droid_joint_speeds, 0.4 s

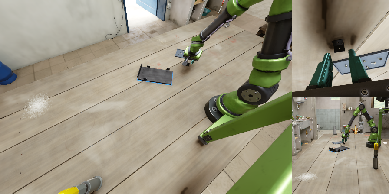R joints -4 24 -10 128 -68 25 106, 372 -123 36, 24 -42 -88, 87 49 0, 33. Camera 37 463 531, 43 -28 -85, -55 -84 0

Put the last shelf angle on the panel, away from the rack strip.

[1.22, 0.12, 0.94, -0.51, 1.41, 0.62, -2.12, 0.65]
